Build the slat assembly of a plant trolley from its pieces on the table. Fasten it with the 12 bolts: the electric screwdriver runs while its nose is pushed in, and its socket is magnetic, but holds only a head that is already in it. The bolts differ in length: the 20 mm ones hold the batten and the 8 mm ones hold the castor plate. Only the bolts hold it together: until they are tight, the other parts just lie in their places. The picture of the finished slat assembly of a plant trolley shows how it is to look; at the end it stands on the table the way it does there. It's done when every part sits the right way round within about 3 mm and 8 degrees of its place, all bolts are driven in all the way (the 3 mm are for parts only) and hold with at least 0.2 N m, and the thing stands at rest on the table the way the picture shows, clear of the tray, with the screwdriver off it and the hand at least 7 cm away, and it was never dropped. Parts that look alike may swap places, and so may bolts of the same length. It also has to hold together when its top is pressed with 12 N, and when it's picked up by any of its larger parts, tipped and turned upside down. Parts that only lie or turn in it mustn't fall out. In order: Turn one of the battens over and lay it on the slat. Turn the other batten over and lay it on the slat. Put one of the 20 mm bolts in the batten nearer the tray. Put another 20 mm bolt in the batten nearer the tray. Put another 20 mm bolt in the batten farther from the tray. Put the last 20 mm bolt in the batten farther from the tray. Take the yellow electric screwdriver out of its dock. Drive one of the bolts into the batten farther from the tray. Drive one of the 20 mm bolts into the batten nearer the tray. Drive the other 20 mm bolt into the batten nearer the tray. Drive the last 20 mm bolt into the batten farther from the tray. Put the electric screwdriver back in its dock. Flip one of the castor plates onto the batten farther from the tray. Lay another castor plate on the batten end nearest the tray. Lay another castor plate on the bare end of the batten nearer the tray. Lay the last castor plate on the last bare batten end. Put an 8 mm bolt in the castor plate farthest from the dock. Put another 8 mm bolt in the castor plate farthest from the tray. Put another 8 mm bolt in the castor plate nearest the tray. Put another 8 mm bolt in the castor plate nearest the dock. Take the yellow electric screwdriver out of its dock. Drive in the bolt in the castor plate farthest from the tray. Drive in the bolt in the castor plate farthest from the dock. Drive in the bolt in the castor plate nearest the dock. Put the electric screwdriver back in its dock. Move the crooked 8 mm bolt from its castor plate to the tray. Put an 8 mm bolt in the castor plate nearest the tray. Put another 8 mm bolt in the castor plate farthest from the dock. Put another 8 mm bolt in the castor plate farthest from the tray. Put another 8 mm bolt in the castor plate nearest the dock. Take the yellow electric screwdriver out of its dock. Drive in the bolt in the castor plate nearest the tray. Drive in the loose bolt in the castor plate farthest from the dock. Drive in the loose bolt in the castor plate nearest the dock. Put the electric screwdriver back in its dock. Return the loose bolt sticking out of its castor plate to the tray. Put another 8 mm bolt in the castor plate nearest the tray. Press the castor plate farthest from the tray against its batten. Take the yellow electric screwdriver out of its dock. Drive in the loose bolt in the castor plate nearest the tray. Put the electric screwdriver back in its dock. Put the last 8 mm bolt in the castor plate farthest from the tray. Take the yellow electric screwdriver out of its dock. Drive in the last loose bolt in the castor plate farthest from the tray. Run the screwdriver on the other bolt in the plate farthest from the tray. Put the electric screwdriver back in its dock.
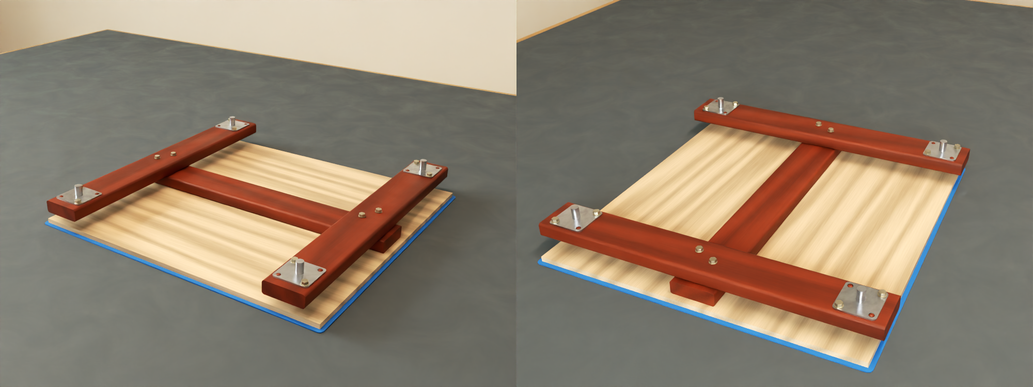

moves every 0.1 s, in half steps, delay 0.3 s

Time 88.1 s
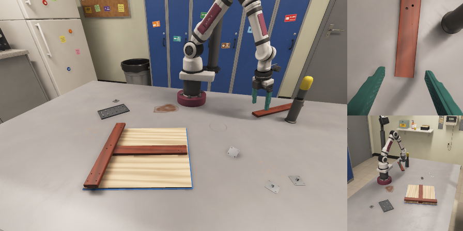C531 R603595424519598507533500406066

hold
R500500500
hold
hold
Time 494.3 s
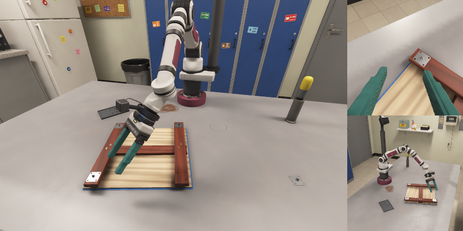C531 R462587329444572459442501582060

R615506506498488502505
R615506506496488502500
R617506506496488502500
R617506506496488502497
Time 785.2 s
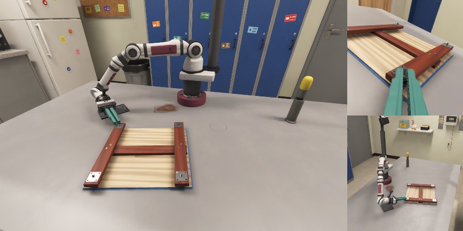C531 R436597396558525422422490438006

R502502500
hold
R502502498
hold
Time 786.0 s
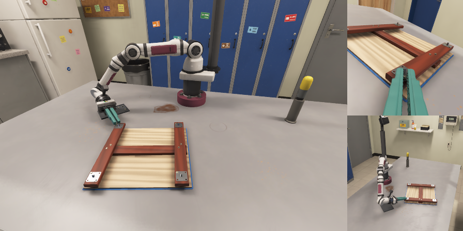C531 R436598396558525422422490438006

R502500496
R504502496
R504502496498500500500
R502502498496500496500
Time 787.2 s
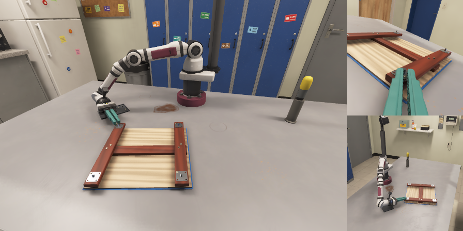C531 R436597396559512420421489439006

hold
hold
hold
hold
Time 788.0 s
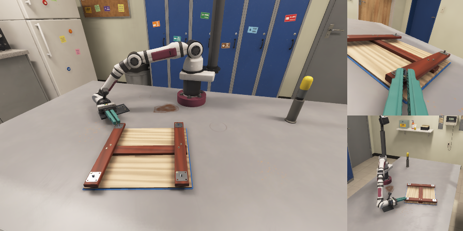C531 R436597396559511420421489440006

hold
hold
hold
R500502500500500500514
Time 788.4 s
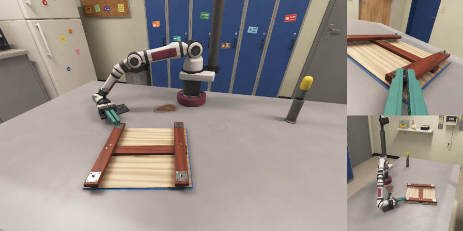C531 R436597396559511420421489440006

R500502500500500500506
hold
hold
R500498500
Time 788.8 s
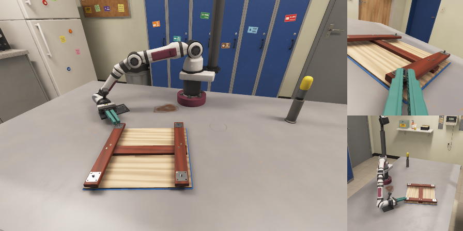C531 R436597396559510420421489440006

R500494500
R496492502502500502500
R489488511504500504500
R483484521508500505500
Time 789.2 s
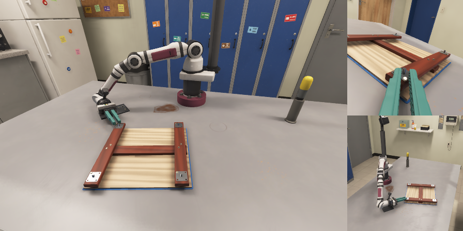C531 R436597396559511420421489440012

R476484534511500509505
R473488538513500509500
R478494530511498507500
R485498517506498506500
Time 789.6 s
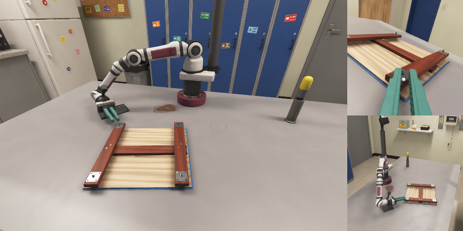C531 R434595399559515421421490439012

R493500509502500504497
hold
hold
hold
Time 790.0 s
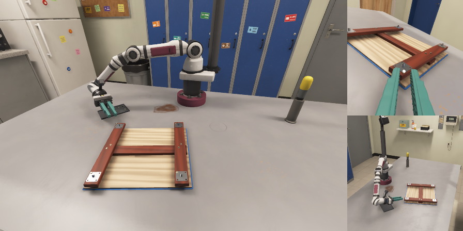C531 R430593405558524422422489438017

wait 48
R500500500504500500500
R500500498508498503500
R502502496513498507500
R504504494521496513500
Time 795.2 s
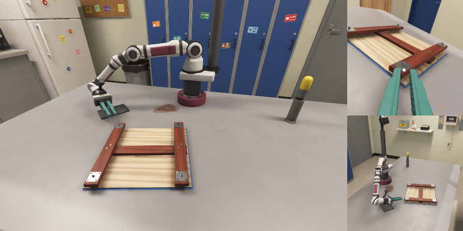C531 R429593405558525422422489438014

R503504492531496516500
R503502492540494521500
R504502494540494523500
R500502496536496522500
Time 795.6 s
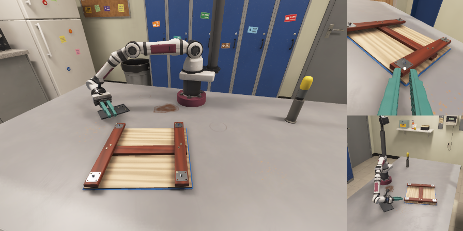C531 R430594404558538427424492436014

R496500498529498518500
R496498498521498513500
R498498498513498507500
R500500498506500504500
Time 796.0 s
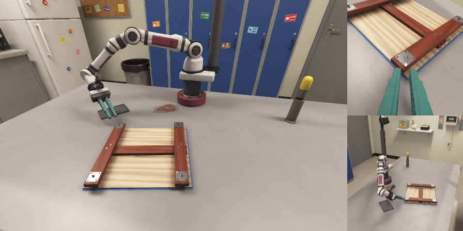C531 R430595403552564443427499432014

hold
hold
hold
hold
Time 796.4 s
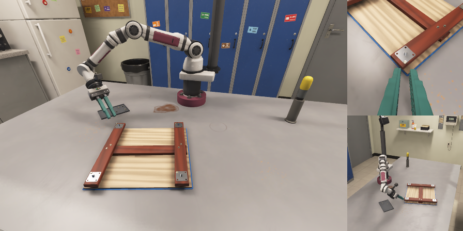C531 R430594403549571449427501432014

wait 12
R502500498
R506500494500500500503
R511502489
R515504485
R519504481500500500496
R523504480
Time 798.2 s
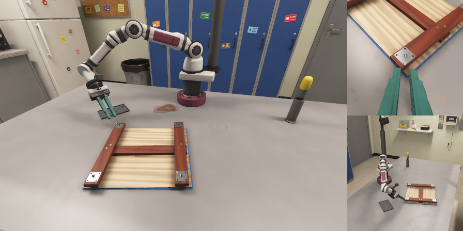C531 R430594402548571449427501432014

R521506483
R515506485
R507508491
R502510496
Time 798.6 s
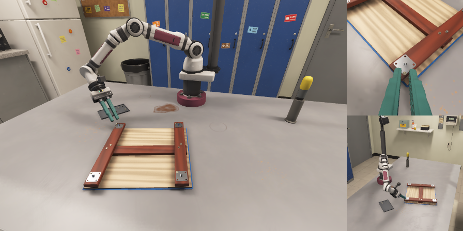C531 R435596398548571449427501432012

R500510500
hold
R500504502
R498504500500500500488
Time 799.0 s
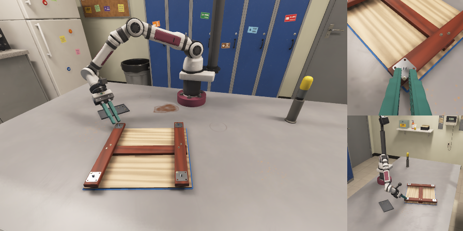C531 R436598396548571449427501432012

hold
R500500500
hold
hold
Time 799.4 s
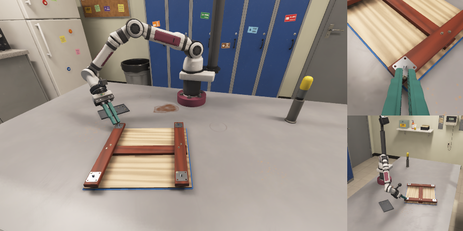C531 R436598396548571449427501432006

hold
hold
hold
hold
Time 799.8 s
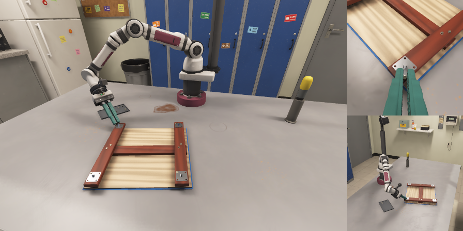C531 R436598397548571449427501432006

hold
hold
hold
R500498502
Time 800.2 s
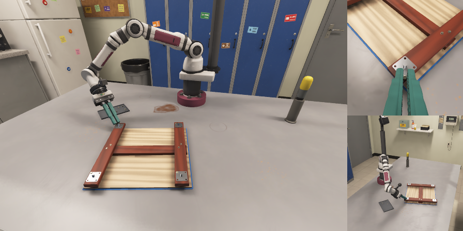C531 R436598397548571449427501432006

R500496502
R500496502
R498496502
R496496504
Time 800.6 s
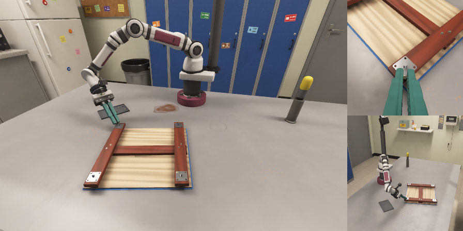C531 R436598397548571449427501432006

R498496502
R498494500
R498492500
R500490502
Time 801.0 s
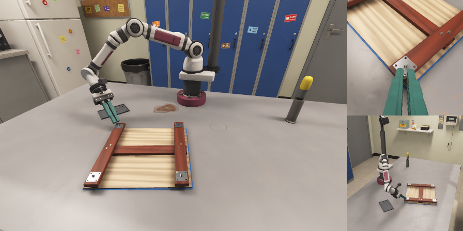C531 R436597397548571449427501432006

hold
R500498500
hold
hold
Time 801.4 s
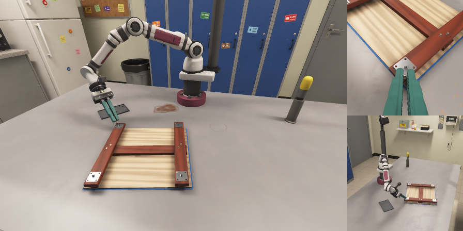C531 R435595398548571449427501432006

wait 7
R500498502
R498494504
R491492511500506500500
R481492519500516500500
R468496532500526500500
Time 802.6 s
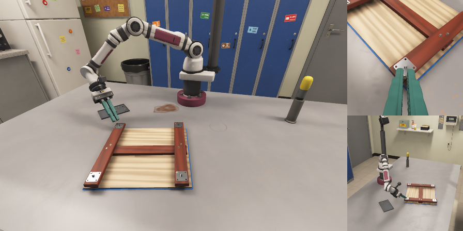C531 R435595398548571449427501432006

R455502545500534500500
R444512560500544500500
R435518573500552500500
R435524579502554500500
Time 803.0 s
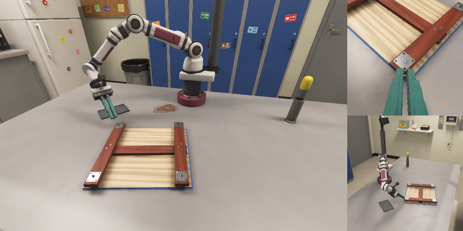C531 R430594403541571442418500443006

R441528576502548500500
R452528563502538502500
R467528546502528502500
R482526527502518500500
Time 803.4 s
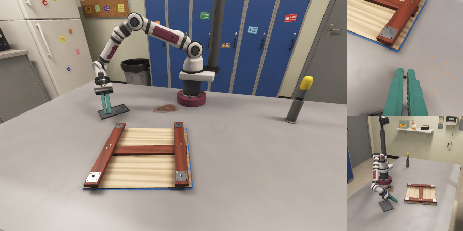C531 R417598418518570431403501476006

R493520513502508500500
R496512502
R500506498
hold
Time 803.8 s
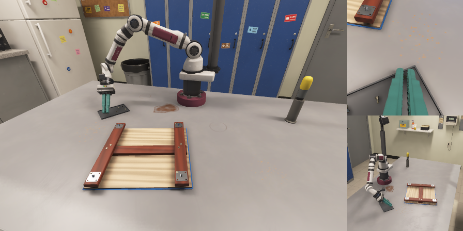C531 R411604427505571430400501494006

R500502500
R500502500
hold
hold
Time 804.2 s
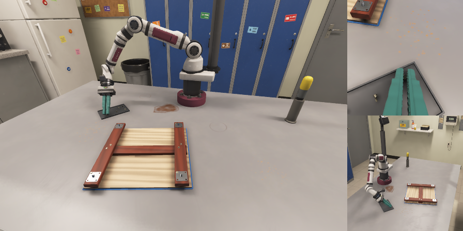C531 R411605427505571430400501494006

R500502500500500500514
R500502500500500500505
hold
hold
hold
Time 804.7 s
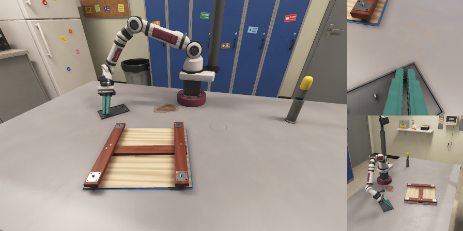C531 R411605427505571430400501494006

R500498500
R500494500
R500490500
R502488500
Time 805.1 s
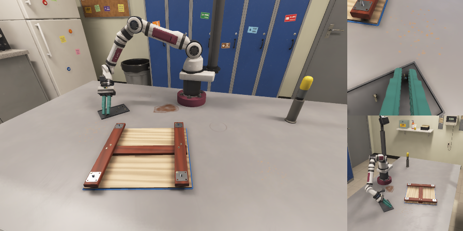C531 R411605427505571430400501494011

R502488500
R502488500
R500492500
hold
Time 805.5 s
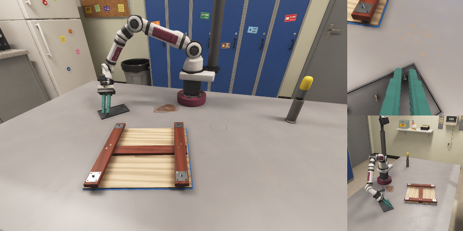C531 R411603427505571430400501494011

R500498498
hold
hold
hold
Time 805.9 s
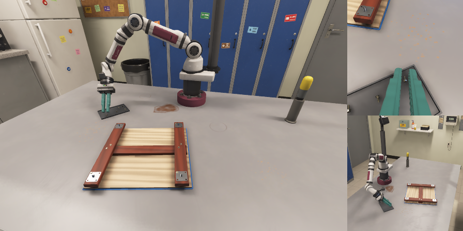C531 R411601427505571430400501494011

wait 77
R498496500
R498490500500500500504
R500484500500496504500
R502480498498488506500
R502480498499476510500
R502480500497468514500
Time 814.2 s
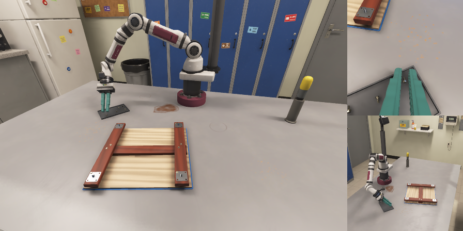C531 R411600427505571430400501494011

R504486500495458520500
R504494502496448524500
R504498502496444526500
R506500504496444526500
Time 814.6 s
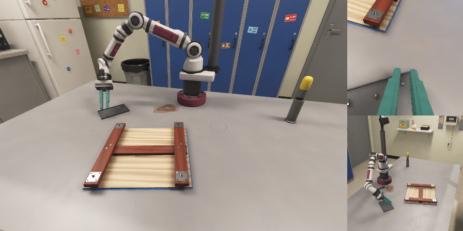C531 R411596427510571430402493479015

R506500504496442526500
R504502506496442526500
R502502506496442526500
R502502506496444526500
